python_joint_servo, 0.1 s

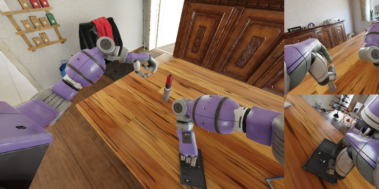R joints 103 5 -118 70 111 -97 -134, 383 -74 22, -4 -23 -97, -93 -34 12, 1, tips 17 35 106, 18 59 108, 7 43 74, -10 41 66. L joints 61 45 -16 89 101 -69 -27, 552 195 247, 1 -56 -83, -67 61 -42, 2, tips 18 -34 106, 18 -59 108, 6 -43 74, -10 -40 66. Torso joints 430. Base. Head 28 46. Camera 158 37 554, 62 32 -72, 46 -89 0
right.servo_j([1.795, 0.094, -2.059, 1.213, 1.942, -1.698, -2.334])
right.gripper.move(0.001)
right.move_thumb(0.017, 0.035, 0.106)
right.move_index(0.018, 0.059, 0.108)
right.move_middle(0.007, 0.043, 0.074)
right.move_ring(-0.010, 0.041, 0.066)
left.servo_j([1.073, 0.790, -0.285, 1.558, 1.759, -1.196, -0.470])
left.gripper.move(0.002)
left.move_thumb(0.018, -0.034, 0.106)
left.move_index(0.018, -0.059, 0.108)
left.move_middle(0.006, -0.043, 0.074)
left.move_ring(-0.010, -0.040, 0.066)
torso.move(0.430)
base.move(0.000, 0.000, 0.000)
head.move(0.481, 0.797)

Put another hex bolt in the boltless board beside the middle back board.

right.servo_j([1.790, 0.099, -2.062, 1.207, 1.936, -1.696, -2.344])
